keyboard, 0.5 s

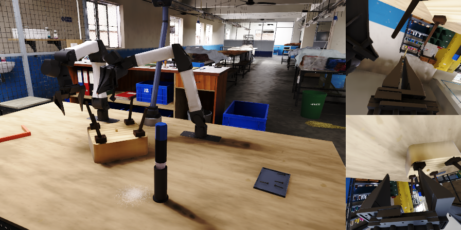R -448 316 1038, 40 80 -45, 80 -6 60, 74. L -320 226 1031, -39 19 -90, 92 11 -38, 5. Camera 1220, 0 30 95, 100 -2 0

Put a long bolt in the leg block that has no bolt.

L> a6 f82 w4 k1 e2 j2 x5
